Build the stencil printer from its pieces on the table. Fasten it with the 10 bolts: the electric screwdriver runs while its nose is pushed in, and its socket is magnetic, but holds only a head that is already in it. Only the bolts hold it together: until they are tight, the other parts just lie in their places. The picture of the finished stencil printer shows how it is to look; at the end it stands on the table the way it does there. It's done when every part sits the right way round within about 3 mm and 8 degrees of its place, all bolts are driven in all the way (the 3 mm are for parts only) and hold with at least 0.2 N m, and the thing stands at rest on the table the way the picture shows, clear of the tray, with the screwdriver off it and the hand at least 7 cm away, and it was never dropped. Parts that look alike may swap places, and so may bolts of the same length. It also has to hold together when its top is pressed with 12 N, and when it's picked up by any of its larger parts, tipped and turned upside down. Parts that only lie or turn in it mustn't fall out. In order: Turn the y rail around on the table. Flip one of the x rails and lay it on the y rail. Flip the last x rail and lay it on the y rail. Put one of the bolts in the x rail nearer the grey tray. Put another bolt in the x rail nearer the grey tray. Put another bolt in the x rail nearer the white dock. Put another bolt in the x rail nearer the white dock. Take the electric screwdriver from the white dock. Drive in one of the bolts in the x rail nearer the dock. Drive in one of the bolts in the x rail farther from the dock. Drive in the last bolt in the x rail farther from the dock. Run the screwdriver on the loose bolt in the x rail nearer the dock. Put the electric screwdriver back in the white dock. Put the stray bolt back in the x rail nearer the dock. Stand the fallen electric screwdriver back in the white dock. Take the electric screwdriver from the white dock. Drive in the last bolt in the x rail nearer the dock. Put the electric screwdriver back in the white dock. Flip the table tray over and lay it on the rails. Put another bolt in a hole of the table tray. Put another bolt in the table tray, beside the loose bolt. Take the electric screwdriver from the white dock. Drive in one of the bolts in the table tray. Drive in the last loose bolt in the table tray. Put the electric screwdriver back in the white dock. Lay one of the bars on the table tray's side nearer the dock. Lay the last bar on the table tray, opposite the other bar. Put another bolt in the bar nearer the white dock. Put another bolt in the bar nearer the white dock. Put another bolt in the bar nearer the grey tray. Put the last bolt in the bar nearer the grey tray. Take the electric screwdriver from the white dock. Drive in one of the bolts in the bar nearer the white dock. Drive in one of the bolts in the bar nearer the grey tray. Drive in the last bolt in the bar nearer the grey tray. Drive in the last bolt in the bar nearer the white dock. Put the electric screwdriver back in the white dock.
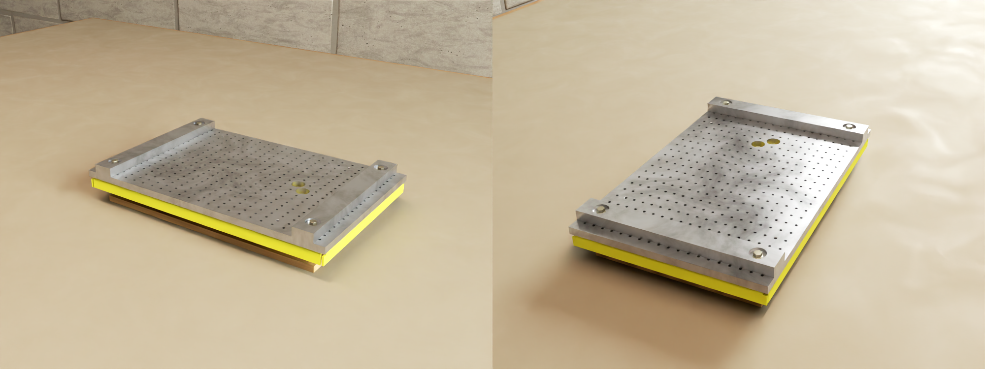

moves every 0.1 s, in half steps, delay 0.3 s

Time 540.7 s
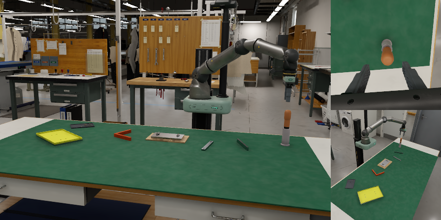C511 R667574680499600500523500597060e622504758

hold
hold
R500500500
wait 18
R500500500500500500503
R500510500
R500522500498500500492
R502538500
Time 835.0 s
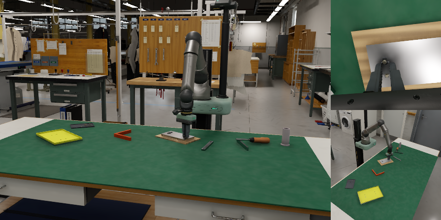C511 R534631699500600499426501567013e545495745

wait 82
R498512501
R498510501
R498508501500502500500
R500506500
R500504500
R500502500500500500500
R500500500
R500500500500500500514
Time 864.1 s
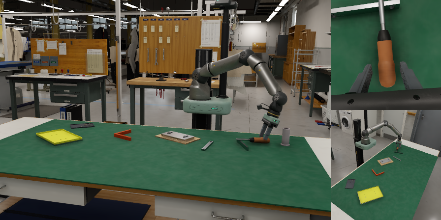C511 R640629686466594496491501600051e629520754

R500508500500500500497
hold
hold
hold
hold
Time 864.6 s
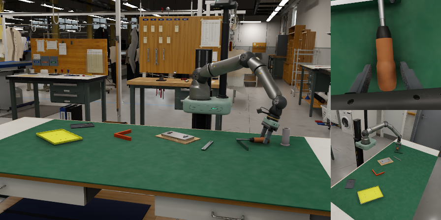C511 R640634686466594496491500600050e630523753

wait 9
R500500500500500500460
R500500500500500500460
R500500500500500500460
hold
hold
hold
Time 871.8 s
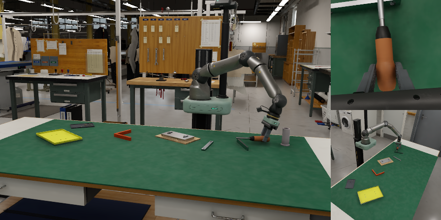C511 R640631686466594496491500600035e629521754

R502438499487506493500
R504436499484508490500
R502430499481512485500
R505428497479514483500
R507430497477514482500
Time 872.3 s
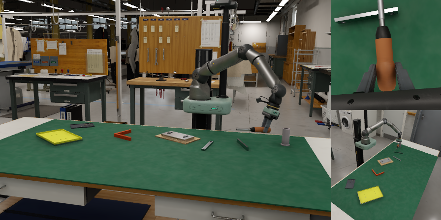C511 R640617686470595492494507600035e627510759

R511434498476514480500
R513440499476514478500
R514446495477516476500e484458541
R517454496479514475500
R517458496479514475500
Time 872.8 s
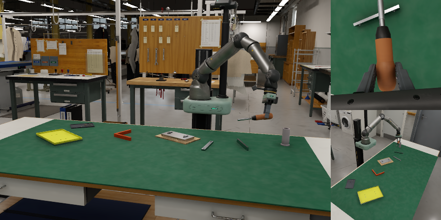C511 R641599685483596477508525597035e621492770

R517460496479514475500
R517460496481514475500
R518458494482514473500
R518460494482512471500
R520462494485510470500
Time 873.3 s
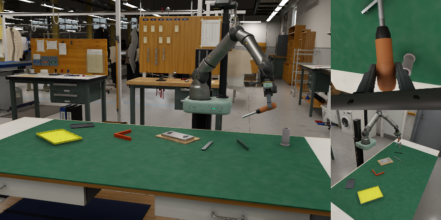C511 R646585684503590456532541586035e615482780

R522462495485510470500
R522464495485512470500
R523470497487510468500
R524478495487508468500
R525484491487508468500
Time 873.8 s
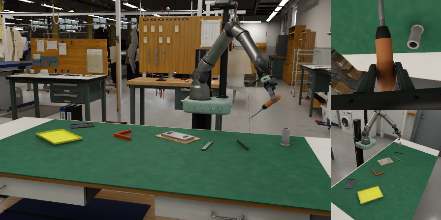C511 R651574682522578441553541574035e609476784

R530488493487508466500
R528492494490506465500
R530494495490504465500
R530494495490504465500
R530496495491504467500
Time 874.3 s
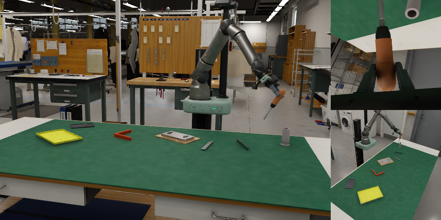C511 R659568680538560429571530563034e601474780

R528496494493502470500
R524496495494500474500
R517496496495500478500
R513498499497500485500
R508498500498500491500
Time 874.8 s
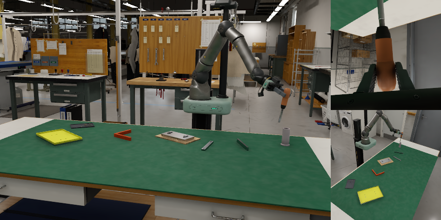C511 R667567679551539423580510559034e597477770

hold
R500500500
hold
hold
R500498500500500498500
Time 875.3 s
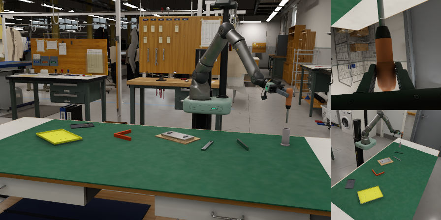C511 R670567678555530422581502558034e597480766

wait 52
R500500500
R498504500
R498510500
R500518502
R500526502
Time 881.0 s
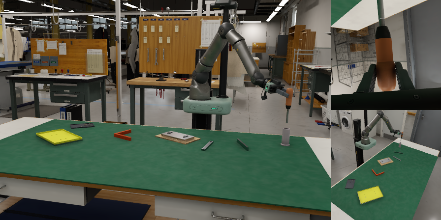C511 R670567678556530423581501558034e597480766

R500532502
R500538502
R501544502
R501548502
R500550500
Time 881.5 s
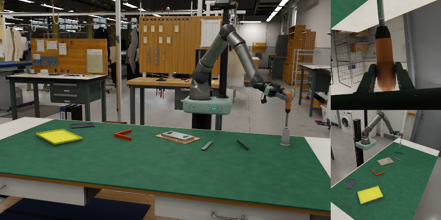C511 R670573678556530422581501558034e599483763

R498552500
R500550500
R500542500
R500532500
R500522500
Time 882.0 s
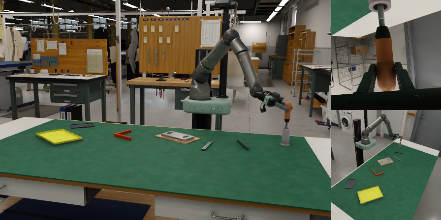C511 R670587678556530422581501558034e604491756

R500516500
R500510500
R498508500
hold
R500502500
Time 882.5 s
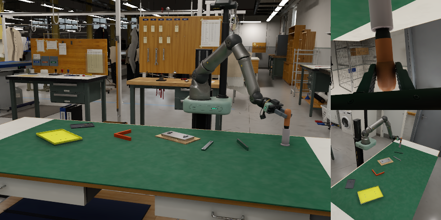C511 R670595678556530422581501558034e606498752

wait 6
R500502500500500500523
hold
hold
hold
hold
hold
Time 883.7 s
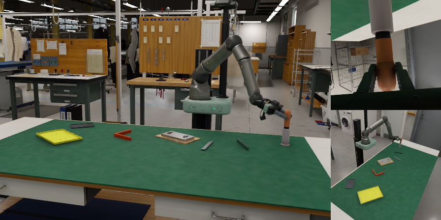C511 R670596678556530422581501558034e607499751

R500500500
R497492503
R497482505
R493464511
R488448516
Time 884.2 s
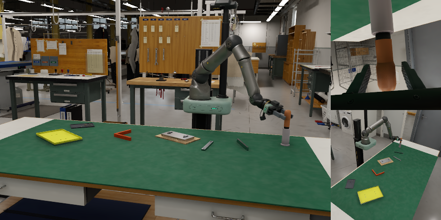C511 R670596678556530422581501558057e607499751

R485436519
R485436519
R489450514
R492466508
R497482503
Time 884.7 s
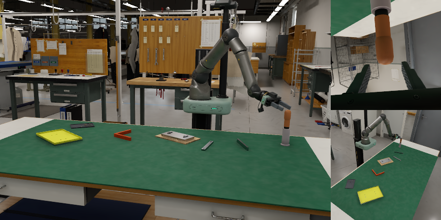C511 R667583682556530422581501558057e602489757

hold
hold
hold
hold
hold
hold
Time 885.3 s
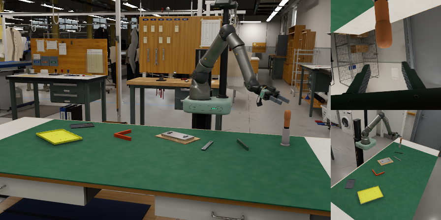C511 R666577684556530422581501558057e598483763

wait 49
R500500500501500502500
R500498502503500505500
R501498502506500508500
R500500502512500511500
R500500500517498514500
R500498502522498520504
R497500503526498522500
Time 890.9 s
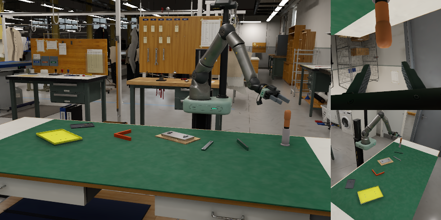C511 R666577684554535424581502559057e598482764

R499498504525498524497
R497500503527498525500
R499498506529496525500
R495498505529496525500
R495496505529496525500
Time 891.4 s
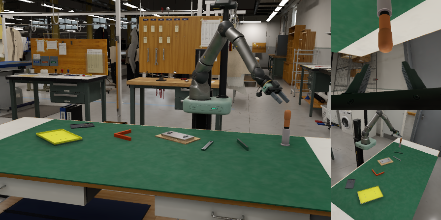C511 R665577685546561435579505561058e597477771

R495496505529496525500
R492498506529496525500
R494496509529496523500
R494496509529496523500
R494496507529496523500
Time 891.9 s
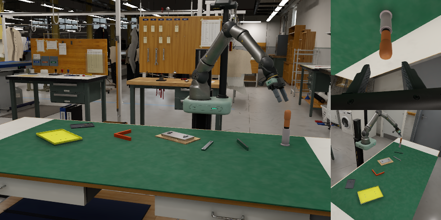C511 R664576686530585458575506566058e605477776

R494496507529496523504
R500494500526494521500
R506496493525496518497
R511498486519498515500
R518500477514498511500
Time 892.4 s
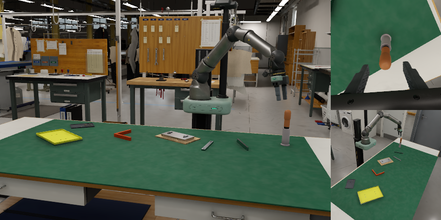C511 R663574688511598484571504570062e611484771

R521500474511498507500
R521504474507498504500
R515504479
R512502484
R507500489
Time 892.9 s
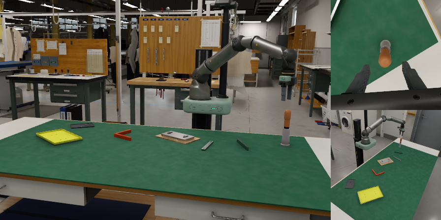C511 R667574683500600499569501573059e617499759

hold
hold
hold
hold
hold
hold
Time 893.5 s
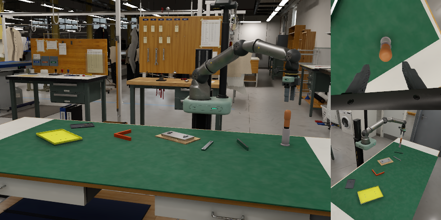C511 R669574680500600500569500573059e619506755

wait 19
R502500500500500500503
R502508500
R500518500500500500494
R498534501
R498550501498500500497
R498560501
R500562500
R500558500
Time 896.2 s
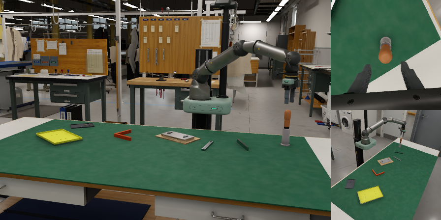C511 R669578680500600500569500573055e619506755

R500550500
R500540500
R500532500
R500522500
R500512500
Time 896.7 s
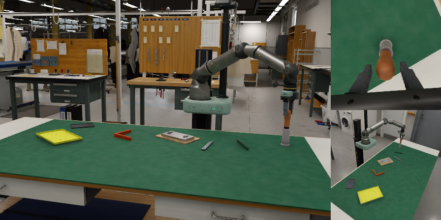C511 R669594680500600499569501573052e621510753

R500506500
hold
R500500500
hold
hold
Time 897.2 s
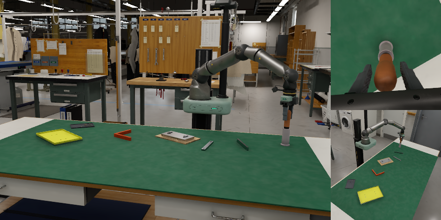C511 R669600680500600499569501573052e622512752

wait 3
R500500500500500498460
R500500500500500498460
R498500500500500500460
R500500500500500502490
R500500500500500500490
R500500500500500500490
hold
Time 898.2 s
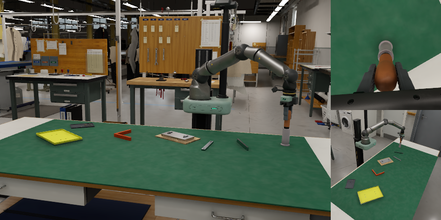C511 R669600680501600499569500573034e621512752

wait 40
R500496500
R500492500
R500478500
R502464500502500500500
R502446500
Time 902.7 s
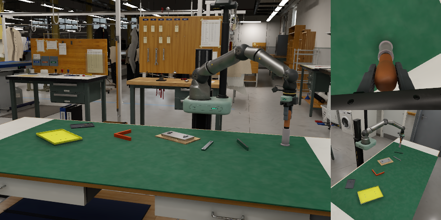C511 R669600680500600499569501573034e622512752

R500432500
R500420500
R498416500
R484426500
R467440502e483462519
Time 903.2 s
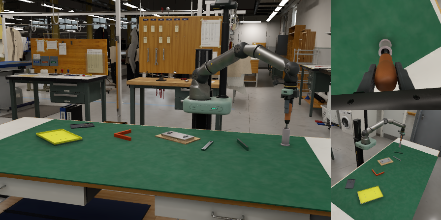C511 R669588680500600500569500573034e620508753

R443462505
R425482505
R408500497
R403510492
R403516483
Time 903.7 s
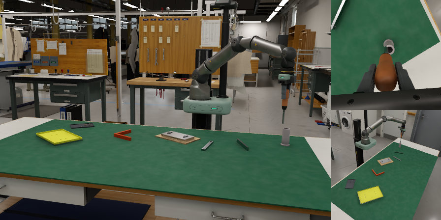C511 R662571681500600500569500573034e615498757

R404520479
R405526478
R404526479
R403526477
R403526475
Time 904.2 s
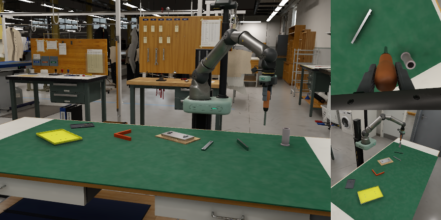C511 R635574677500600500569500573034e603489758

R403526477
R404524481e471502485
R406518488
R408514499
R409508511
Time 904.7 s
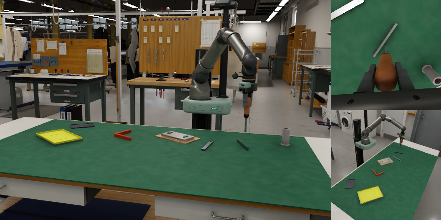C511 R608582671500600500569500573034e592488753

R410506524
R412500535
R412498541
R413498545
R414500543
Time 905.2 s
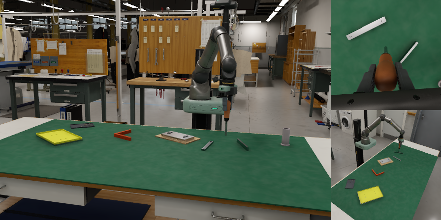C511 R582586672500600500569500573034e582485752

R410500542
R408502542e469484517
R410500541
R417500540
R426500534
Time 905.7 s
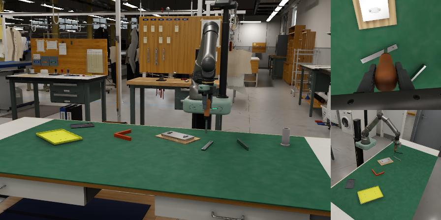C511 R557587684500600500569500573034e571478759

R440500529
R459500519
R474498512
R488498505
hold
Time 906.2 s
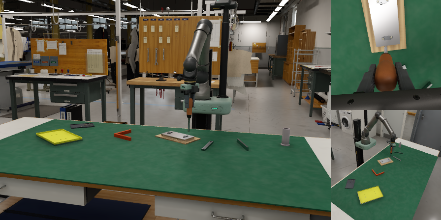C511 R536587693500600500569500573034e562475763

hold
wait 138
R500500500
R500506500
R498512501
R495520503
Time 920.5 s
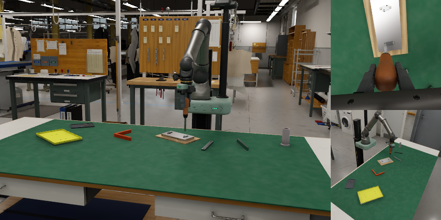C511 R532587695500600500569500573034e561475763

R495522503
R497518503
R500510502
R500504502
hold
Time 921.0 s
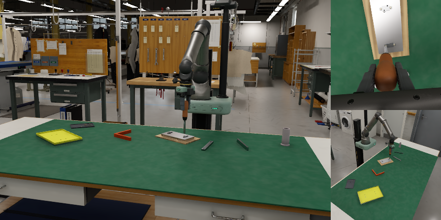C511 R531592696500600500569500573034e560476761

hold
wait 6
R500500500
R500502500
R500502500
R500502500
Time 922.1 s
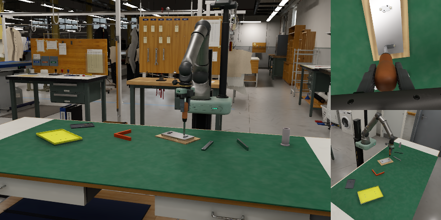C511 R531593696500600500569500573034e560477760

R500502500
hold
R500502502
R500504502
hold
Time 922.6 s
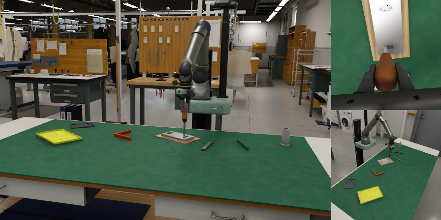C511 R531594696500600500569500573034e560477760

R500506502
hold
R498506500
R498508500
hold
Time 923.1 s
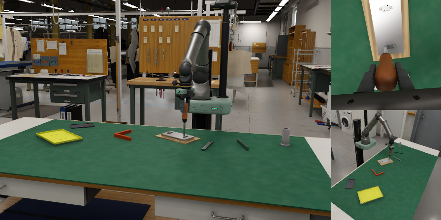C511 R531594696500600499569501573034e560477760

R500506502
hold
R500508502
hold
R500508500
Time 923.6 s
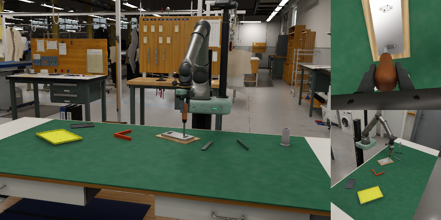C511 R531595696500600499569501573034e560477760

R500508500
R500508500
hold
hold
R500508500
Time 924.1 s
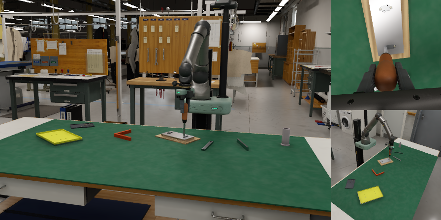C511 R531595696500600499569500573034e560478760

hold
hold
hold
R500508500
hold
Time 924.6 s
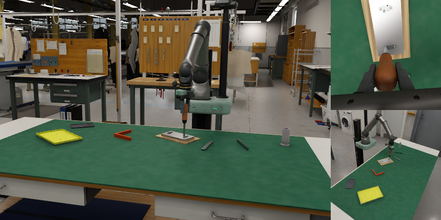C511 R531595696500600500569500573034e560478759

R500508500
R500510500
hold
hold
hold
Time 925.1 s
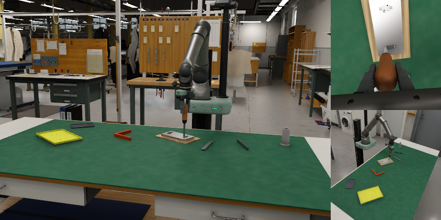C511 R531596696500600500569500573034e560478759

hold
R500510500
hold
R502510500
hold
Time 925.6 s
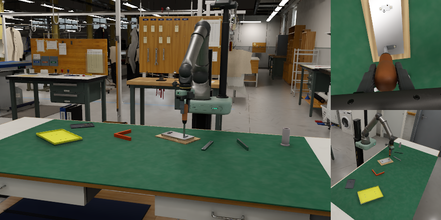C511 R531596696500600500569500573034e560478759

hold
R500510500
hold
R500510502
hold
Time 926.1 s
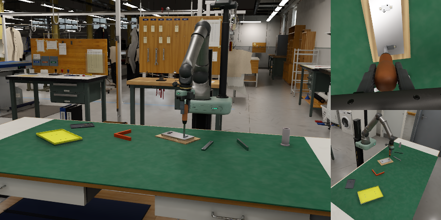C511 R531596696499600500569501573034e560478759

hold
R500510500
hold
hold
hold
